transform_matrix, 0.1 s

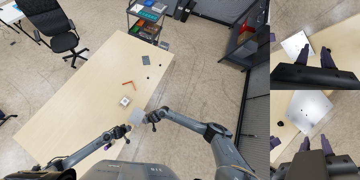R 258 -91 97, -12 26 -96, 42 -86 -29, 36. L 183 63 98, 13 -27 -96, -42 86 -30, 36. Base. Camera 216 4 995, 36 2 -93, 7 -100 0
right matrix: 0.901 0.416 -0.120 0.258 0.433 -0.863 0.262 -0.091 0.005 -0.288 -0.958 0.097; gripper: 0.036
left matrix: -0.901 -0.415 0.129 0.183 -0.435 0.860 -0.267 0.063 0.000 -0.296 -0.955 0.098; gripper: 0.036
base: 0.000 0.000 0.000

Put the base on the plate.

right matrix: 0.901 0.416 -0.121 0.258 0.433 -0.862 0.263 -0.091 0.005 -0.289 -0.957 0.098
left matrix: -0.900 -0.415 0.129 0.184 -0.435 0.860 -0.265 0.064 -0.001 -0.295 -0.955 0.098
base: 0.015 -0.030 0.113
